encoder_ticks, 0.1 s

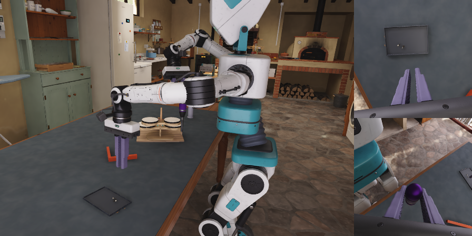R joints 121 12 -110 99 -24 56 110, 291 115 1044, -41 46 -79, 74 67 0, 35. L joints 100 78 -109 98 88 -80 -85, 422 472 863, 1 5 -100, 97 -26 0, 13. Torso joints 342. Base. Camera -5 1240 1311, 27 -92 -29, -96 -29 4
3425,2179,801,3170,1772,2690,3300,35,3182,2931,804,3160,3049,1133,1081,13,342,0,0,2048

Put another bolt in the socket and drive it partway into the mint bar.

3425,2180,802,3169,1772,2692,3299,25,3132,2961,792,3102,3059,1199,824,8,342,0,0,2048
